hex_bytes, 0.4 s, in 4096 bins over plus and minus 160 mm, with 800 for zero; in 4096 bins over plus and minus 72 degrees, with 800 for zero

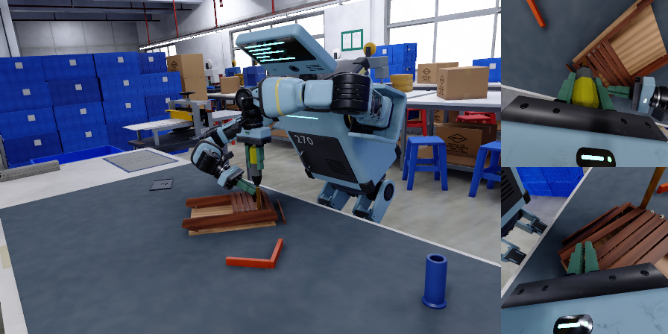R -26 443 1280, 79 50 -34, -40 0 -92, 5. L -7 306 1128, 0 100 0, -67 0 74, 33. Base. Camera 513, -2 27 96, 100 8 0

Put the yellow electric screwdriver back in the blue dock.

800800800800800800EE4800800800800800800FEF800800800
